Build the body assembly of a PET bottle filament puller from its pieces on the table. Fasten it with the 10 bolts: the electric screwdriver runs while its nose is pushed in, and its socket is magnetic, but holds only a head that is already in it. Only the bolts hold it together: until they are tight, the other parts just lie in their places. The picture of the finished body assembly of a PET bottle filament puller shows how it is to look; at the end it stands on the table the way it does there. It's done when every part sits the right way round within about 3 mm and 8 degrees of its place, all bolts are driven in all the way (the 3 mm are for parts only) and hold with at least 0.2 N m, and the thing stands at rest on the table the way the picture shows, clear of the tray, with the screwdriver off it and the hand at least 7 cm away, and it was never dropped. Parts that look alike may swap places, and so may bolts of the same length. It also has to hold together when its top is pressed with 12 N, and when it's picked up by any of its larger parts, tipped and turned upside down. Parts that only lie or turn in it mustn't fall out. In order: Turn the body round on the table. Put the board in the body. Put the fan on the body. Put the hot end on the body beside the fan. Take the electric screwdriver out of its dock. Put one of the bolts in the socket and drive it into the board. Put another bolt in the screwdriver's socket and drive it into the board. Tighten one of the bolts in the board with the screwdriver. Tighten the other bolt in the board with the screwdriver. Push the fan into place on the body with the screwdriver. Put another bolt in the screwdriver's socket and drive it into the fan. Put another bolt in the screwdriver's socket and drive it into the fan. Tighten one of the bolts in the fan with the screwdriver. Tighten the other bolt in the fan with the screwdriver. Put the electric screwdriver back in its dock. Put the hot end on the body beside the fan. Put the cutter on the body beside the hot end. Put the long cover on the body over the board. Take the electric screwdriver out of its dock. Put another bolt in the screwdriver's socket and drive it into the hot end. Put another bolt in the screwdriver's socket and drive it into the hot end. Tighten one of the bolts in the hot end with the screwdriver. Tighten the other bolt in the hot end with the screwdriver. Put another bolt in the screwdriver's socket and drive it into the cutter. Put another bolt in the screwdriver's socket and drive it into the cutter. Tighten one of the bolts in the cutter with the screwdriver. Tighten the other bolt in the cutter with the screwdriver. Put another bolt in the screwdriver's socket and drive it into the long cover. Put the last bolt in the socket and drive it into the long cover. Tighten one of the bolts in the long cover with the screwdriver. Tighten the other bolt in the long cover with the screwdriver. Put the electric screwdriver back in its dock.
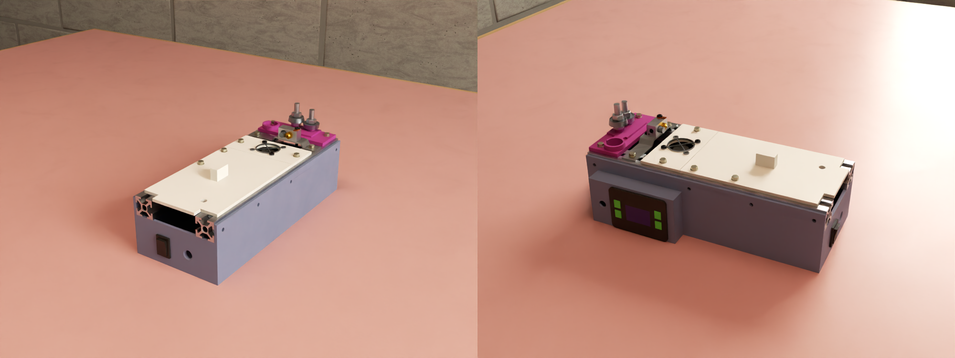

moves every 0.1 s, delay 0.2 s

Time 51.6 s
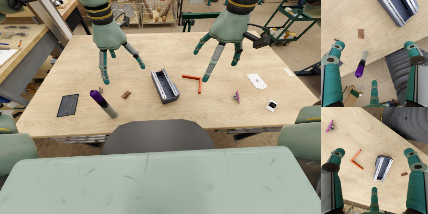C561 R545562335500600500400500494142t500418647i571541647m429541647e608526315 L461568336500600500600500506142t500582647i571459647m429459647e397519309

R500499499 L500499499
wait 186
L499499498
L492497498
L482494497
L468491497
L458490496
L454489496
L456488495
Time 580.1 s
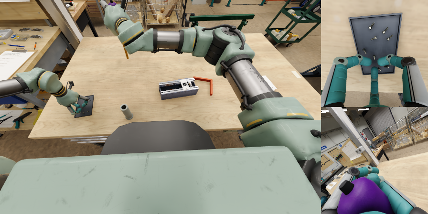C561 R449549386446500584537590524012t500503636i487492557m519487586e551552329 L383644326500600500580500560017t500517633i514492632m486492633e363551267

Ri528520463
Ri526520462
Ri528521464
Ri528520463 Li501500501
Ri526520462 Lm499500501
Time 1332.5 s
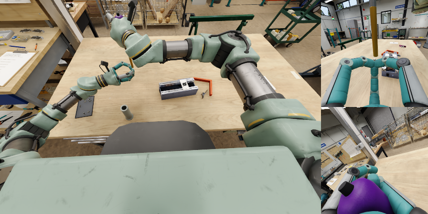C561 R456550378446503584539589522010t500500638i486492557m518487585e558550332 L467597363590498544538455419000t500507632i506496632m494496632e381595275

Ri527520462
Ri528521464
Ri527520462
Ri528521464
Ri527520462
Ri528521464
Ri527521462
Ri528521464
Ri527521462
Ri528521464
Ri527520462
Ri528521464
Ri527520462
Ri528521464
Ri527520462
Ri528521464
Ri527520462
R501500499i528521464
R501502500i527520462
R501504501i528521464
R501504501i527521462
R501504501i528521464
R501505501i527521462
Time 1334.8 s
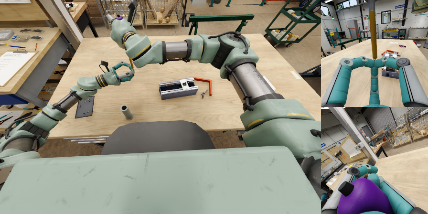C561 R456551378446503584539589522010t500500638i486492557m518487585e558552332 L467597363590498544538455419000t500507632i506496632m494496632e381595275

R501505501i528521464 Li496503497
Ri527520462
R501502500i528521464 Lt500496497i495504496m506503496
R501502499i527520462 Lm506504496
Ri528521464 Lt500495497i494504495m507504495
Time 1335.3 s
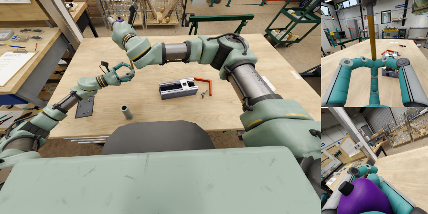C561 R456553379446504584540589521010t500500638i486492557m518487585e557552332 L467597363590498544538455419000t500507632i506496632m493496632e381595275

R502502499i527520462 Li494505495
R502502499i528521464
R502503499i527520462 L501497499t500498498i497503497m505503497
Ri528521464
Ri527520462
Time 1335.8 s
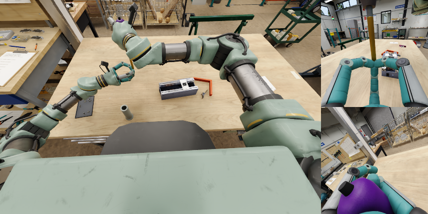C561 R456553379446504584540589521010t500500638i486492557m518487585e557552332 L468597363590498544538455419000t500507633i506496632m493496632e381595275

R501502499i528521464
Rt500502499i527520462 Lt500497497i496504496
R501503499i528521464 Lt500496497i495504496m507504496
Ri527520462
R502502499i528521464
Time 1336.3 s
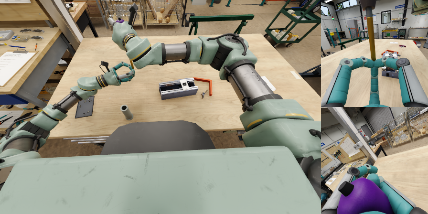C561 R456554379446504584540589521010t500500638i486492557m518487585e557552332 L468597363590498544538455419000t500507632i506496632m492496632e381595275

Ri527520462
Ri528521464 Lt500497497i496504496m506503496
Ri527520462e500513499 Li497503497m506503497
Ri528521464
Ri527520462
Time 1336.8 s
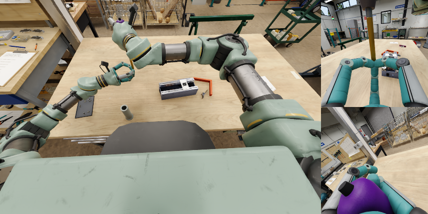C561 R456554379446504584540589521010t500499638i486492557m518487585e557553331 L468597363590498544538455419000t500507633i505496633m492496632e381595275

Ri528521464
Ri527520462
Ri528521464
R502499497i527520462
R502496496i528521464
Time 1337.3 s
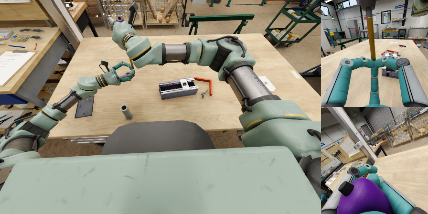C561 R456553380446504584540589521010t500499638i486492557m518487585e557554331 L468596363590498544538455419000t500507633i505496633m492496632e381595275

R502493496i527520462
R502492495i528521464
R502489496i527520462
R501485496i528521464
R501482497i527520462 Li496502497
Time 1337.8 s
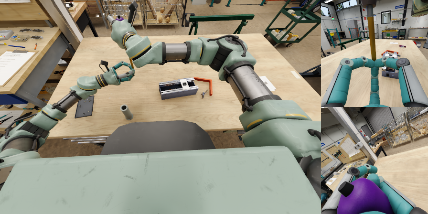C561 R456552379446504584540589521010t500499638i486492557m518487585e557554331 L468596363590497544538455419000t500507633i506496632m492497632e381595275

R501481497i528521464
R501486498i527520462 Li495502497m505502497
Ri528521464 Lt500496497i495503496m506503496
R502499499i527520462 Lt500495497i494503496m507503496
Ri528521464 L501498499i493503495m507503495
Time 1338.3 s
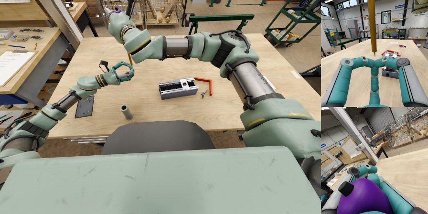C561 R456546378446503584539589522010t500499638i486492557m518487585e557550332 L467596363590497544538455419000t500507632i506497632m493497632e381595275

Ri527520462
R501498498i528521464 Lm507504495
Ri527520462
Ri528521464
Ri527520462
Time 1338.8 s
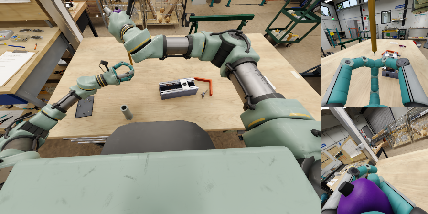C561 R456546378446503584539589522010t500499638i486492557m518487585e557550332 L467596363590498544538455419000t500507632i506497632m494497632e381595275

Ri528521464
Ri527520462
Ri528521464
Ri527520462
Ri528521464
R500495498i527520462
R499494498499500500500i528521464
R499494498i527520462
Ri528521464
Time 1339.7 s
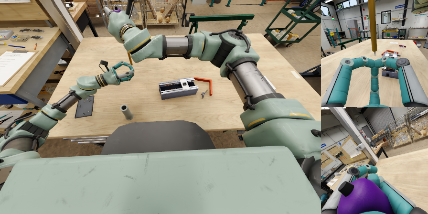C561 R455545378446503584539589522010t500499638i486492557m518487585e557550332 L467596363590498544538455419000t500507632i506497632m494497632e381595275

Ri527520462
Ri528521464
Ri527520462
Ri528521464
Ri527520462
Ri528521464
Ri527520462
Ri528521464
Ri527520462
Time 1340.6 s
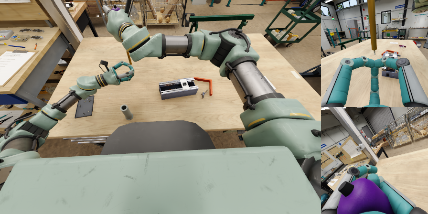C561 R455545378446503584539590522010t500499638i486492557m518487585e557549332 L467596363590498544538455419000t500507632i506497632m494497632e381595275

Ri528521464
Ri527520462
Ri528521464
Ri527520462
Ri528521464
Ri527520462
Ri528521464
Ri527520462
Ri528521464
Ri527520462
Rt500503499i528521464
Ri527520462
Ri528521464
Ri527520462
Ri528521464
Ri527520462
Ri528521464
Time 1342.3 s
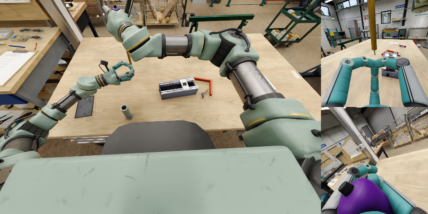C561 R455545378446503584539590522010t500499639i486492557m518487585e557549332 L467596363590498544538455419000t500507632i506497632m494497632e381595275

Ri527520462
Ri528521464
Ri527520462
Ri528521464
Ri527520462
Rt500502499i528521464
Ri527520462
Ri528521464
Ri527521462
Ri528521464
Ri527521462
Ri528521464
Ri527521462
Ri528521464
Ri527521462
Ri528521464
Ri527520462
Ri528521464
Ri527520462
Ri528521464
Ri527520462
Ri528521464
Ri527521462
Ri528521464
Ri527521462
Ri528521464
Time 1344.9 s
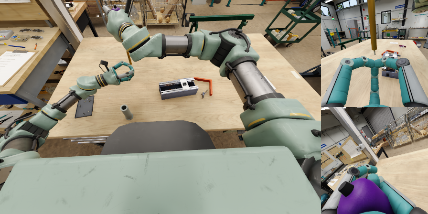C561 R455545378446503584539590522010t500499639i486492557m518487585e557549332 L467596363590498544538455419000t500507632i506497632m494497632e381595275

Ri527521462
Ri528521464
Ri527521462
Ri528521464
Ri527521462
Ri528521464
Ri527520462
Ri528521464
Ri527520462
Ri528521464
Rt500502499i527520462
R503498499i528521464
R509497500i527521462
R519497502i528521464
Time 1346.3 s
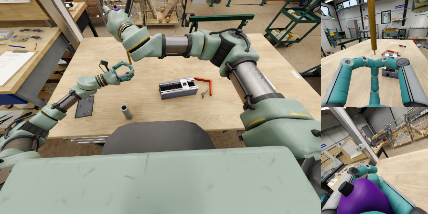C561 R455545378446503584539590522010t500499639i486492557m518487585e557549332 L467596363590498544538455419000t500507632i506497632m494497632e381595275

R531496504i527521462
R541497504i528521464 L503499499
R549500505i527521462 L510501500501501504500t500497497i495502496m505502496
R553506505i528521464 L519505501502502508500t500501499i500500499m501500499e507498513
R553515506i527521462 L533510502502503513500t500505500i504497500m497497500
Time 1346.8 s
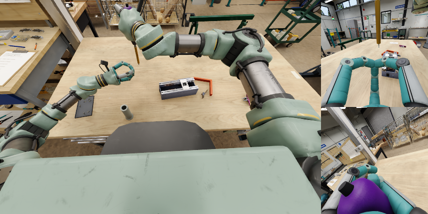C561 R467544379446503584539590522010t500499639i486492557m518487585e566549331 L468596363590498544538455419000t500507632i506497632m494497632e381595275

R550522508i528521464 L544515503503504517500i505497501m496497501
R549527509i527521462 L552518503503506521500
R549528511i528521464 L556520504504508522500
R549528509i527521462 L557519504504510523500
R549527508500500500500i528521464 L558519504503511523500
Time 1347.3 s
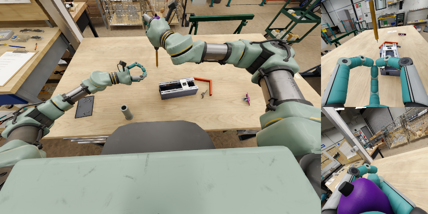C561 R492555384446503584539590522010t500499639i486492556m518487584e593555323 L488605365591520537542470414007t500512632i510495633m490494632e387586291

R548527506i527520462 L557517505503512522500
R548528507i528521464 L556518505503512521500
R547528507499500500500i527520462 L552517504502512519500
R546526508i528521464 L546514503502511517500
R542523507i527521462 L536510502501509513500
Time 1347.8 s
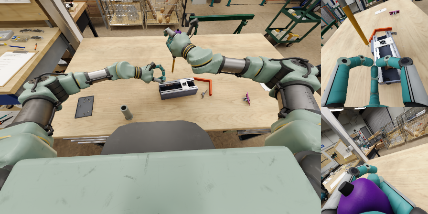C561 R511567387446502584539590522010t500499639i486492556m518487584e607562314 L511614367586545524533486407008t500512632i511494633m489494632e401574310

R537521506i528521464 L526507501501507509500
R524518503i527521462 L514504499
R512516500i528521464
R503509499i527521462
Ri528521464
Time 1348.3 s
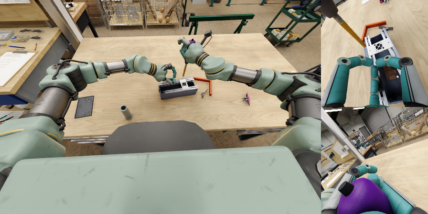C561 R528578390446503584538590522011t500499639i486492556m518487584e618567303 L524619368580558515523493403008t500512632i511494633m489494632e419568320

Ri527520462
Ri528521464
Ri527520462
Ri528521464
Ri527520462
Ri528521464
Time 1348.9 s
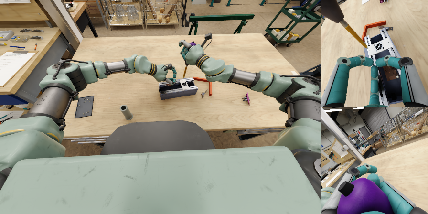C561 R528580390446503584538590522011t500499639i486492556m518488584e618569302 L524619368580558515523493403008t500512632i511494633m489494632e419568320

Ri527521462
Rt500503498i528521464
Ri527521462
Ri528521464
Ri527521462
Ri528521464
Ri527520462
Ri528521464
Ri527520462
Ri528521464
Ri527520462
Rt500503498i528521464
Ri527520462
Ri528521464
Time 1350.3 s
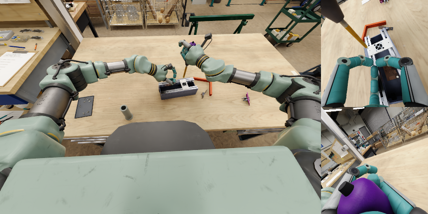C561 R528580390446503584538590522010t500500637i486492556m518488584e618569302 L524619368580558515523493403008t500512632i511494633m489494632e419568320

Ri527521462
Ri528521464
Ri527521462
Ri528521464
Ri527520462
Ri528521464
Ri527520462
Ri528521464
Ri527520462
Ri528521464
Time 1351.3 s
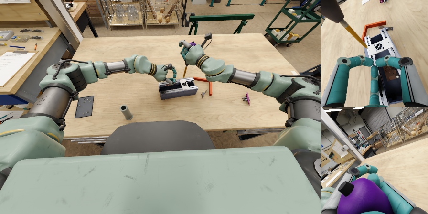C561 R528580390446503584538590522010t500499637i486492556m518488584e618569302 L524619368580558515523493403008t500512632i511494633m489494632e419568320

Ri527520462
Ri528521464
Ri527520462
Ri528521464
Ri527521462
Ri528521464
R498500499i527521462
R498501498i528521464
R498502498i527520462
R499502497i528521464
R499502498i527520462
R500501498i528521464
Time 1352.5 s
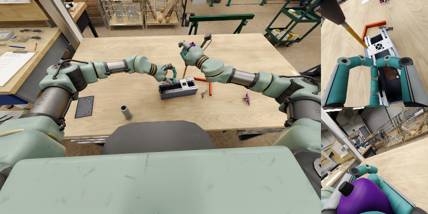C561 R528581390446503584538590522010t500499637i486492556m518488584e618570302 L524619368580558515523493403008t500512632i511494633m489494632e419568320

R499500499i527520462
Ri528521464
Ri527520462
Ri528521464
Ri527520462
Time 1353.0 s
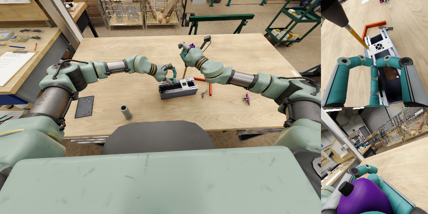C561 R528582390446503584538590522010t500499637i486492556m518488584e618571301 L524619368580558515523493403008t500512632i511494633m489494632e419568320

Ri528521464
Ri527521462
Ri528521464
Ri527521462
Ri528521464
Rt500503499i527520462
Ri528521464
Ri527520462
Ri528521464
Ri527520462
Ri528521464
Ri527520462
Ri528521464
Ri527521462
Ri528521464
Ri527521462
Ri528521464
Ri527521462
Ri528521464
Ri527520462
Ri528521464
Ri527520462
Rt500502499i528521464
Ri527520462
Ri528521464
Ri527520462
Ri528521464
Ri527521462
Ri528521464
R499498498i527521462
Ri528521464
R498499498i527521462
R498500498i528521464
Ri527520462
R499500499i528521464
Ri527520462
Ri528521464
Ri527520462
